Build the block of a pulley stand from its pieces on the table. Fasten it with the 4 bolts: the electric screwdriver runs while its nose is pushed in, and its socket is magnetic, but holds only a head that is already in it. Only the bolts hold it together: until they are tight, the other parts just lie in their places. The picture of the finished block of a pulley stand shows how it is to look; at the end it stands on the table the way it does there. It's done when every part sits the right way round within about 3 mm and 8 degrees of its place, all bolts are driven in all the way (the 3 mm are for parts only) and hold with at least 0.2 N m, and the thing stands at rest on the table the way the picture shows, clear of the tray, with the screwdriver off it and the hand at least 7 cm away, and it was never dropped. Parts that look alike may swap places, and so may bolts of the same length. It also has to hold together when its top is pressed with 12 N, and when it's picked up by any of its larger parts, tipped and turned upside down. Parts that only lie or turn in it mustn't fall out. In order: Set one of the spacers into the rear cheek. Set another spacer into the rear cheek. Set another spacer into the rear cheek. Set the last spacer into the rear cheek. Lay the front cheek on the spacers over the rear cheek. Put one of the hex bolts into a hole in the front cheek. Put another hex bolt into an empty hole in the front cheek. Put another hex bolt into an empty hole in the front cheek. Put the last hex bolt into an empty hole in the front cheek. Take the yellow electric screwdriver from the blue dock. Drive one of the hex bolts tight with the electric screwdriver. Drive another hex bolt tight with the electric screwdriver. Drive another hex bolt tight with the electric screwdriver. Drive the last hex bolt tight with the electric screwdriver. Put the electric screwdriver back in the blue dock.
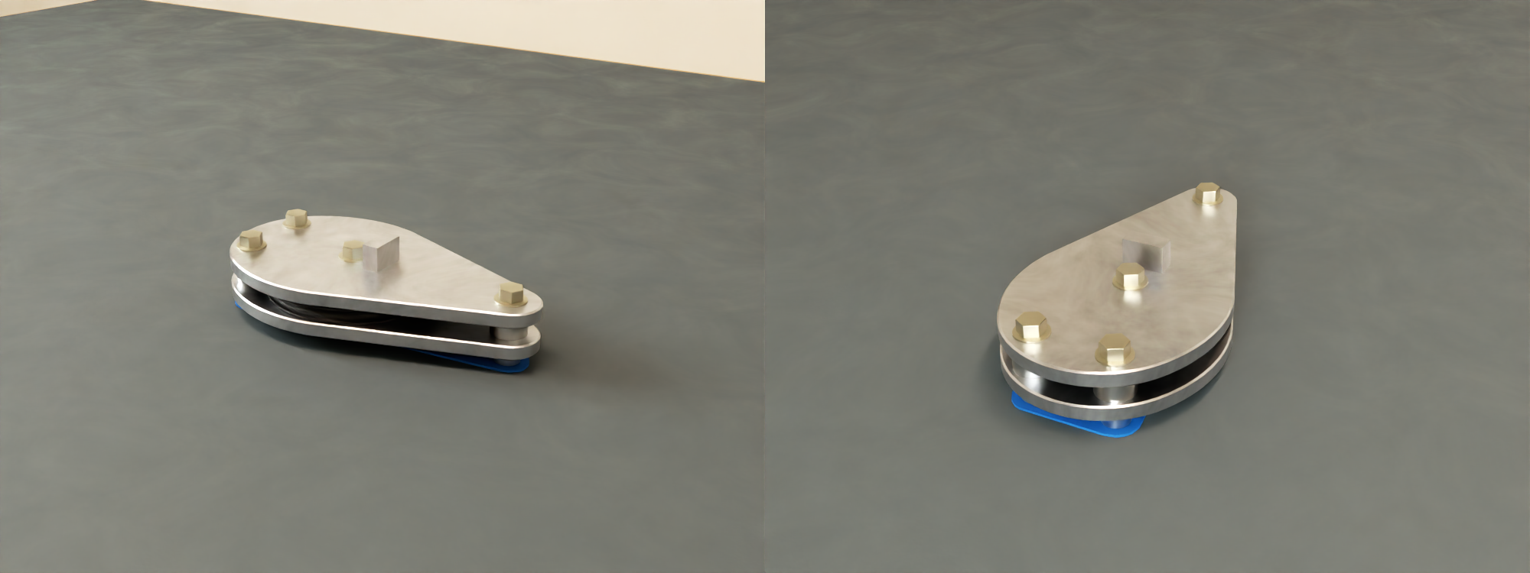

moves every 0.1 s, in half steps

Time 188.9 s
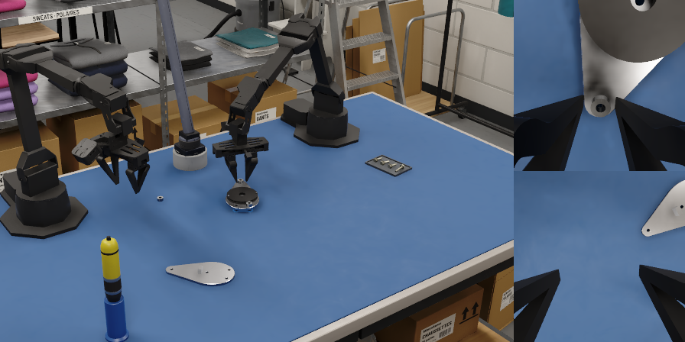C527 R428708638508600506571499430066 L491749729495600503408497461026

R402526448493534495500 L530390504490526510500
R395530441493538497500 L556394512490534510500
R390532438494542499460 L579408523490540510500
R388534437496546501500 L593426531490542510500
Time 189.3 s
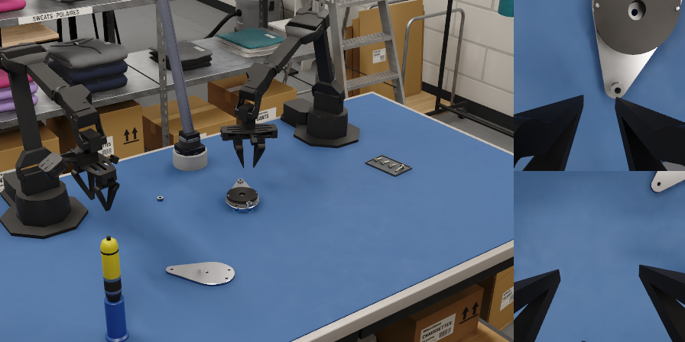C527 R412716629508600504556499417062 L498738731493600503402493479026

R386534439496548501500 L598440534488542511514
R387536443497548503500 L597450532488542511500
R389538445498548502500 L590454529486542511500
R390540447498548502500 L588458526486544511500
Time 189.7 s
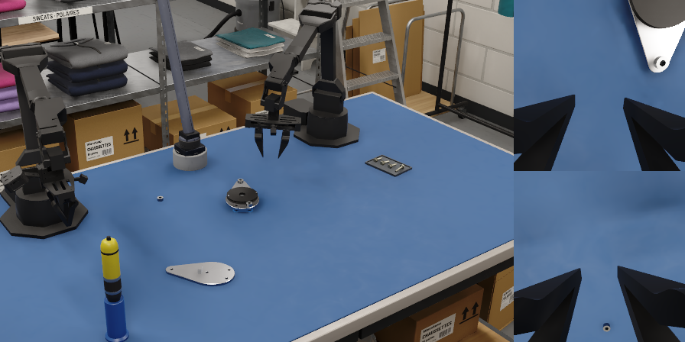C527 R395722620507600501533499406027 L513733737489599504401489504040

R391544444498548502500 L585458524484542510500
R390544440498548502500 L585460524484542510500
R387544435498548502500 L586462526482542510500
R387548433498548502500 L588464527481542508500
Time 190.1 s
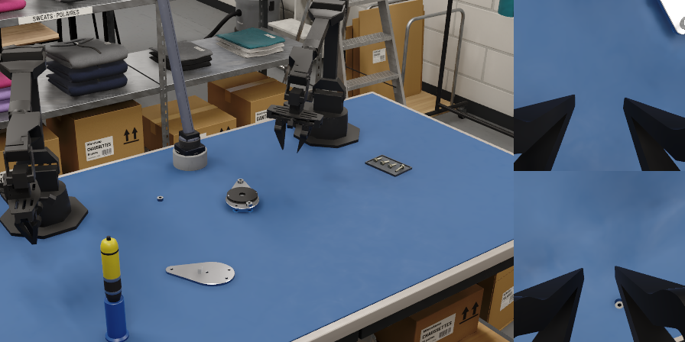C527 R378729611506600500509499400026 L526731741486599503406486530040

R386548431498546502500 L590466527481542508500
R393552434497542503500 L590466529479542507500
R403558440497538503500 L590466529479542507500
R423562456498532502500 L591466533479542505500
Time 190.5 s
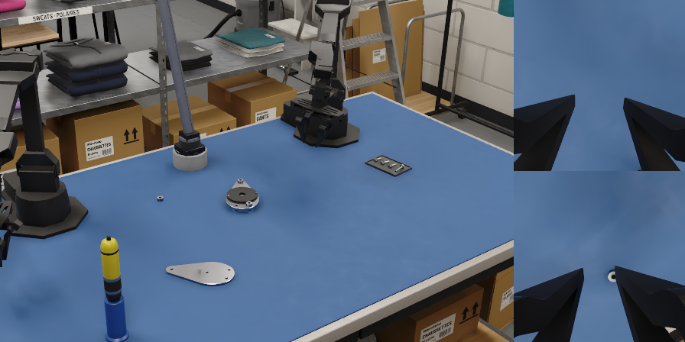C527 R362738602504600499485500401026 L540728745482598499417486554040

R446564471500524502500 L594468534479540505500
R468556485500516502500 L596468536478540503500
R483544489 L600468537478540503500
R493530495 L604468536478538501500
